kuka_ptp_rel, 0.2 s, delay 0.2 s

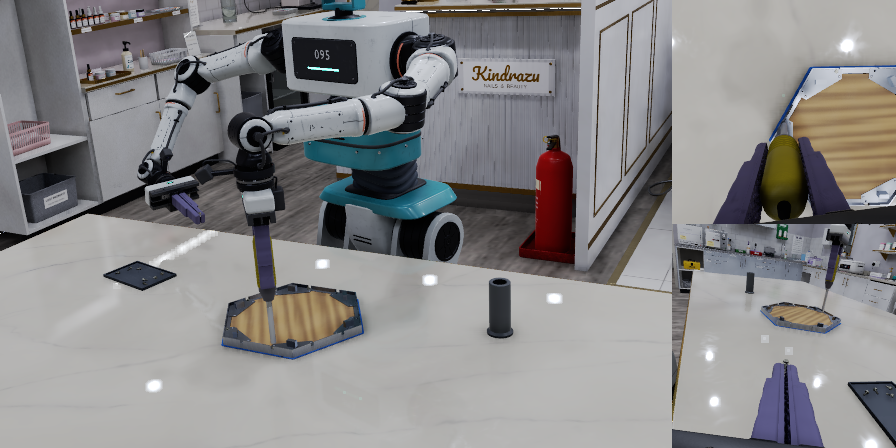R joints 47 75 -95 86 0 62 -136, 365 -250 81, 17 96 -23, 98 -18 0, 2. L joints 83 30 -79 51 80 -92 164, 616 298 151, 0 0 -100, -58 -82 -1, 34. Torso joints 371. Base. Camera 1464 1358 721, -66 -68 -34, -70 71 -7

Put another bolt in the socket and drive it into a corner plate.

R: PTP_REL {A1 -0.03, A2 -0.11, A3 0.07, A4 0.46, A5 -0.03, A6 -0.58, A7 0.05}
R: GRIP(0.2)
L: PTP_REL {A1 0.42, A2 -0.04, A3 0.15, A4 0.10, A5 0.06, A6 -0.52, A7 -0.37}
L: GRIP(23.9)
